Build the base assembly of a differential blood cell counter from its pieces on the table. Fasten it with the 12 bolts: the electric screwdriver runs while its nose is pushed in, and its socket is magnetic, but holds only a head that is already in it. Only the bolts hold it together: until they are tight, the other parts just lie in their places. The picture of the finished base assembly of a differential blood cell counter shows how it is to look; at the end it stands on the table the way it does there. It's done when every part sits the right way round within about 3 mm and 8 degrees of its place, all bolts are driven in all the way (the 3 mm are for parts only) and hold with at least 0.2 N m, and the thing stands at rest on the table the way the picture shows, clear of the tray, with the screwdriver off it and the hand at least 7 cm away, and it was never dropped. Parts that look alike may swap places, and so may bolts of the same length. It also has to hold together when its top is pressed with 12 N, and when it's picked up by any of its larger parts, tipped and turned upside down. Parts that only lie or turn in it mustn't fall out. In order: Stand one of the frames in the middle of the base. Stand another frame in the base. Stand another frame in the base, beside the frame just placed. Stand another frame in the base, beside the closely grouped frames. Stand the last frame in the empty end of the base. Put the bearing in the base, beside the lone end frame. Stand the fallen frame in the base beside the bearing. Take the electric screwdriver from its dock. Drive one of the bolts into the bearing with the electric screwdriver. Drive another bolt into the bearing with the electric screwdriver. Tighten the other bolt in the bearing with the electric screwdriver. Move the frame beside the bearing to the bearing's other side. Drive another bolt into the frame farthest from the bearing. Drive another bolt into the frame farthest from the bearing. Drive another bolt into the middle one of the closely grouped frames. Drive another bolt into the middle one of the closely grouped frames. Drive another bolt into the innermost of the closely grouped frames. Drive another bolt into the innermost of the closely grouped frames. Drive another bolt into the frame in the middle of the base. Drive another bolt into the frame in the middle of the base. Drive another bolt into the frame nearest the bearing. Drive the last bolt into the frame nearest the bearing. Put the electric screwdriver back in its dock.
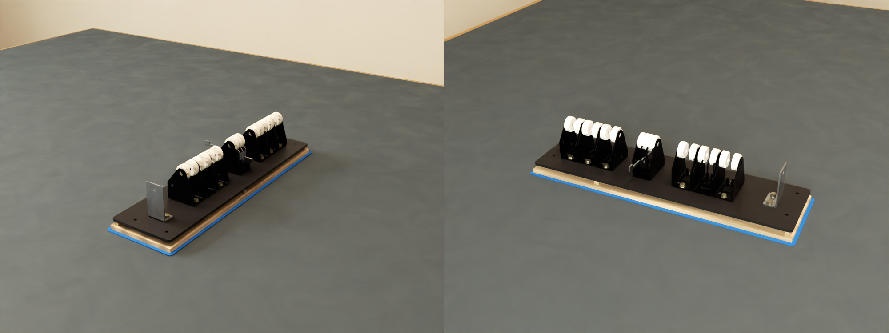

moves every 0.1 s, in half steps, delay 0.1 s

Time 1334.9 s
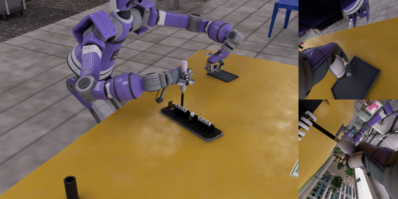C528 R547677628600507495505505600000t535565602i520540565m505539565r490537559e429684622 L581719729500600500597500523001t517465606i518440608m506457574r490460566e559665785

Rm500508494
hold
hold
hold
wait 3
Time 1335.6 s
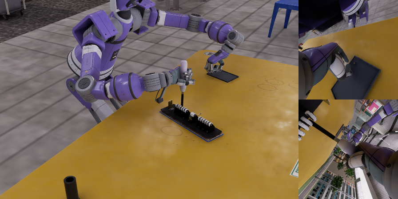C528 R547677628600506495504505600000t535564602i520540565m506539565r490537559e429684622 L581719729500600500597500523001t517465606i518440608m506457574r490460566e559665785

hold
hold
hold
Ri501506493
hold
Rm499508494
hold
Rr499507494
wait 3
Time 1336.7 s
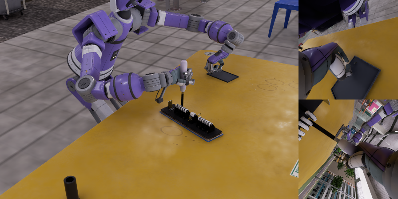C528 R547677628600506495505505600000t535564602i520540565m505539565r490537558e429684622 L581719729500600500597500523001t517465606i518440608m506457574r490460566e559665785

Rm500508495r499507495
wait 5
Rm501508494
hold
Rr500507495
hold
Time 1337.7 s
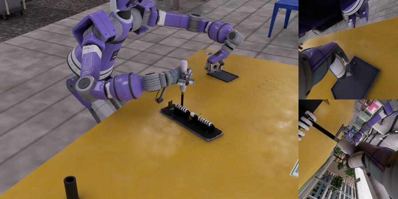C528 R547677628600506495505505600000t535564602i520540565m506539565r490537558e429684622 L581719729500600500597500523001t517465606i518440608m506457574r490460566e559665785

Rm500508495 L501500502
L497504511499500502500
L495508520498500507500
L494512524498500509500
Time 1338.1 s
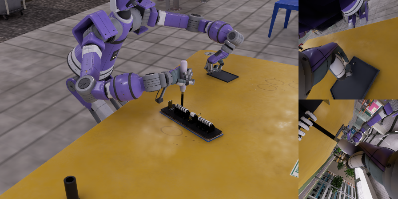C528 R547677628600506495504505600000t535564602i521540565m506539565r490537558e429684622 L580719731498600499597502523001t517465606i518440608m506457574r490460566e558665787

Rm499508495 L494516524498500509500
L496516516
L498516507
L500514500e499498498
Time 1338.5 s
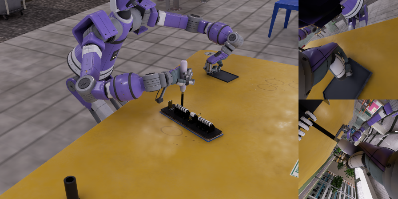C528 R547677628600506495504505600000t535564602i521540565m505539565r490537558e429684622 L580722735494600498597506523001t517465606i518440608m506457574r490460566e557667788

Ri500506493 L500512500
L500506500
Li500500501
Rr499507495
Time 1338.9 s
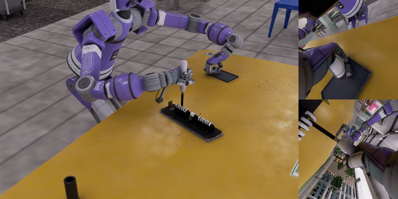C528 R547677628600506495505505600000t535564602i520540565m505539565r490537558e429684622 L579723734494600498597506523001t517465606i518441607m506457574r490460566e557666788

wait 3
Rm500508494 Li499500502
Li499499502
Lt501499500i500500501
Lt501496499i501503499m500500498r500499498
Lt501496498i501503498m500500497r500500497
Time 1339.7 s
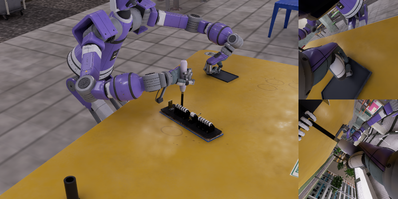C528 R547677628600506495504505600000t535564602i520540565m505539565r490537558e429684622 L579723734494600498597506523000t518465606i518441608m506457574r490460566e557666788

Lt500496498i500503498m500500497r500500497
Li500502499m500500497r500500497
Lm500500497r500500497
Lm500500497r500500497
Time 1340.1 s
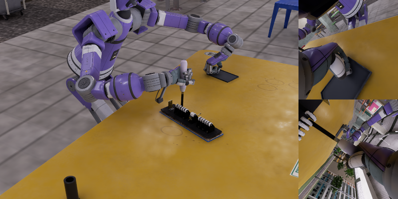C528 R547677628600506495505505600000t535564602i520540565m505539565r490537558e429684622 L579724734494600498597506523000t518460604i519444606m506457569r490460561e557666788

Rm501508495 Lt500499500i500502500m500500497r500499497
Lm500500497r500499497
Lm500500497
Ri501506493 Lt500499500i500502500r500499498
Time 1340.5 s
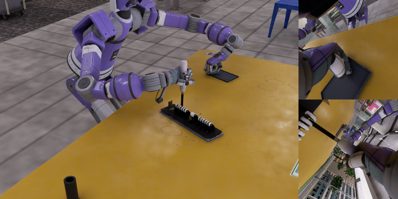C528 R547677628600506495505505600000t535564602i520540565m506539565r490537558e429684622 L579724734494600498597506523000t518460604i519445606m506457566r490459558e557666788

Lm500499498
Lt500498500i500503500r500499499
Rm499508495 Lm500499499r500499499
Lm500499499
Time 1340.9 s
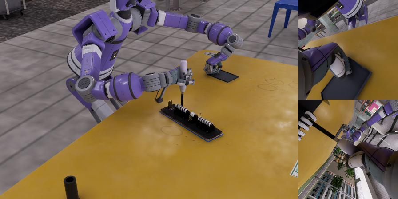C528 R547677628600506495505505600000t535564602i520540565m506539565r490537558e429684622 L579723734494600498597506523000t518460605i519445607m506456564r490458556e557666788

Li501504498
Lt501497499
hold
Rm500508494
